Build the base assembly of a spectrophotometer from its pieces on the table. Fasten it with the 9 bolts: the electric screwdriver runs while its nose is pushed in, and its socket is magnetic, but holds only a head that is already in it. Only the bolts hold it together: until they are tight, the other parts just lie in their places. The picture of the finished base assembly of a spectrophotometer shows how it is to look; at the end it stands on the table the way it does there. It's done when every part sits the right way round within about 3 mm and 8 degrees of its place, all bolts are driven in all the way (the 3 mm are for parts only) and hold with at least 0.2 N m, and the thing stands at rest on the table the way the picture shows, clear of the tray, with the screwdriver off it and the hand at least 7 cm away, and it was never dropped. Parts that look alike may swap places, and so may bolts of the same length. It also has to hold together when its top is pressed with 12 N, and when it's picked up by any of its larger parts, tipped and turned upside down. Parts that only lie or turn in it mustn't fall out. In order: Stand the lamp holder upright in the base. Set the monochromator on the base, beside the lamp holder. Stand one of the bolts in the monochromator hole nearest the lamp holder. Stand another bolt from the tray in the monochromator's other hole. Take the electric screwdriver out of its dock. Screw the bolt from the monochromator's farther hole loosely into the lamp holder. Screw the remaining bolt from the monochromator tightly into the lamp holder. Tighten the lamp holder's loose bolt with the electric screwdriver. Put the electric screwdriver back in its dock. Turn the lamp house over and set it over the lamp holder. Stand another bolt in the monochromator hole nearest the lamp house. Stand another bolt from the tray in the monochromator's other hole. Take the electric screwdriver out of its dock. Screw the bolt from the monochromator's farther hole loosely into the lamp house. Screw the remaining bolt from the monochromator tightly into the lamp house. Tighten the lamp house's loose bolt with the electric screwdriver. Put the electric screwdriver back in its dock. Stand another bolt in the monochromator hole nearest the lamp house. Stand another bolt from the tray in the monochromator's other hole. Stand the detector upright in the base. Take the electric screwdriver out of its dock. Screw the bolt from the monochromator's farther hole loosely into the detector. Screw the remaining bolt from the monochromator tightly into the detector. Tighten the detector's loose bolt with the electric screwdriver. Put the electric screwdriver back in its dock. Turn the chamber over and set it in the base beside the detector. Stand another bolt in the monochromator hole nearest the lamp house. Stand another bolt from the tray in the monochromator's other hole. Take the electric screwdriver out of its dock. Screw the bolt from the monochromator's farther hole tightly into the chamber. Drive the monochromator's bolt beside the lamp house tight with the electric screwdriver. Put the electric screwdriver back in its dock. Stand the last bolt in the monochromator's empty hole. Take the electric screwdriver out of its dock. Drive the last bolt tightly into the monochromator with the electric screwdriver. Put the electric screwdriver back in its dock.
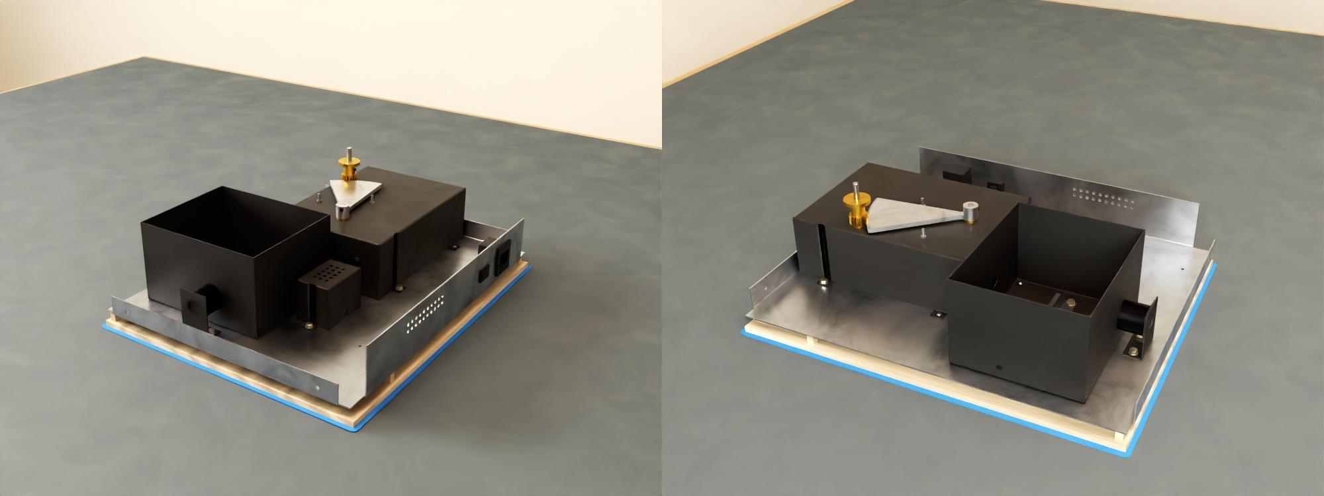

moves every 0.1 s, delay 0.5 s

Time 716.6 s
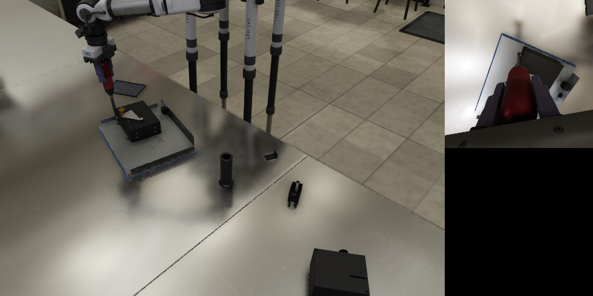C540 R402666534502600501538498592036e491597532

hold
hold
hold
hold
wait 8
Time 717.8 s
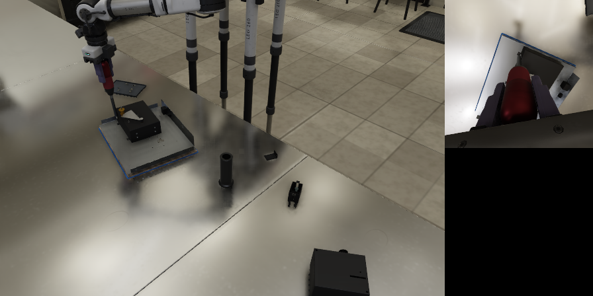C540 R402666534502600501538498592036e491597532

hold
hold
hold
hold
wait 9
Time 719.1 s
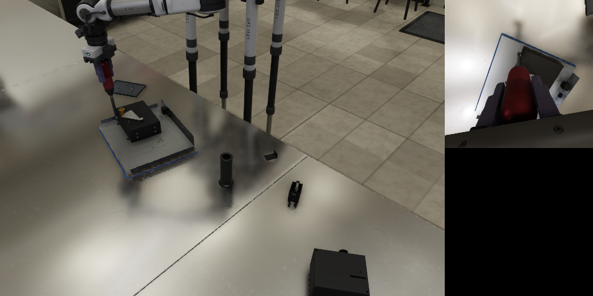C540 R402666534502600501538498592036e491597532

hold
hold
hold
hold
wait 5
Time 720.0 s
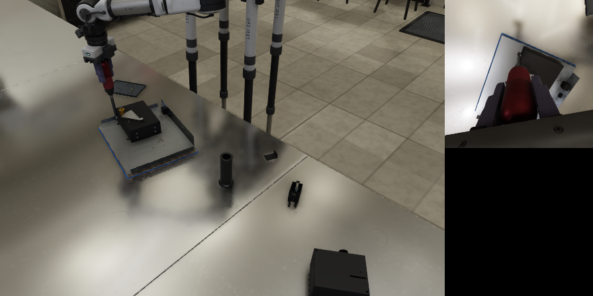C540 R402666534502600501538498592036e491597532

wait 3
R500498500
R500496500
R500492499
R502484497500499500500
R506477494500498500500
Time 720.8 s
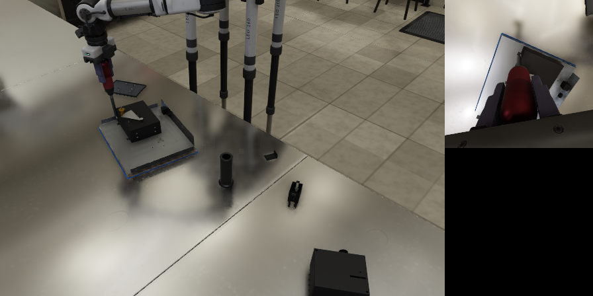C540 R402666534502600501538498592036e491597532

R514473490500497500500
R521473486500495501500
R528478482500493500500
R534486479500493499500
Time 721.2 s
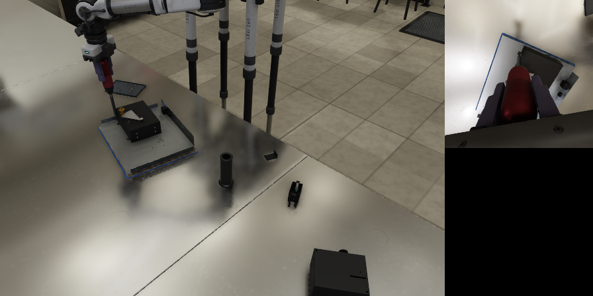C540 R402664534502600501538498592036e491597533

R535493477500492500500
R536500476500491500500
R535507476500492500500
R534513478500492499500
